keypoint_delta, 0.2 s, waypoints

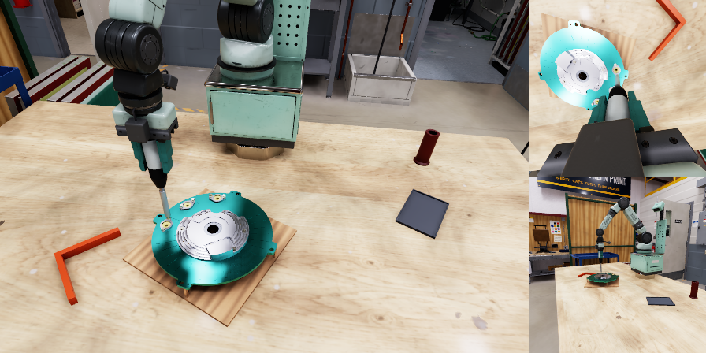R -199 395 526, 0 100 1, -99 0 13, 35. Camera 600, 2 62 78, 100 -3 0

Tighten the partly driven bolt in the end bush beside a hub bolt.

R500502500466500504535500496
